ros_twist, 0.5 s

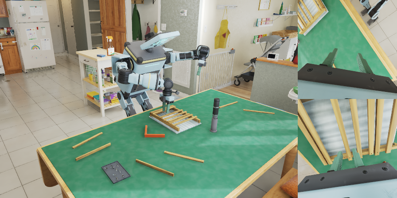R 573 -208 84, 0 -8 -100, 100 -6 1, 31. L 441 304 241, 6 -33 -94, -63 72 -29, 60. Base. Camera 1703 -1288 804, -72 59 -37, 63 77 0

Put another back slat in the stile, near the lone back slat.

right_twist: {linear: {x: 0.000, y: -0.003, z: 0.111}, angular: {x: -0.01, y: 0.00, z: 0.00}}
right_gripper: {position: 0.044}
left_twist: {linear: {x: 0.000, y: 0.000, z: 0.000}, angular: {x: 0.00, y: 0.00, z: 0.00}}
left_gripper: {position: 0.060}
cmd_vel: {linear: {x: 0.000, y: 0.000}, angular: {z: 0.000}}
